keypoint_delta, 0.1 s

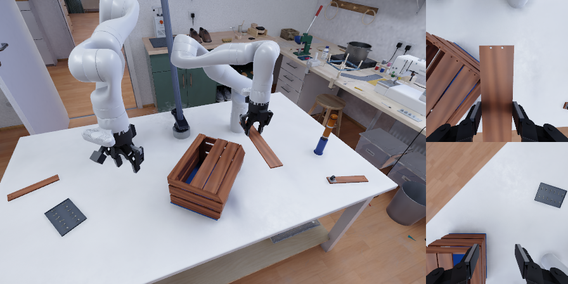R -255 504 486, 0 100 -1, -93 0 37, 59. L 184 552 738, 0 100 -1, 96 0 29, 48. Camera 807, 2 64 77, 100 -3 0

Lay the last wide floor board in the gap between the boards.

R500500500500500500500500500 L449507504493500492508500510
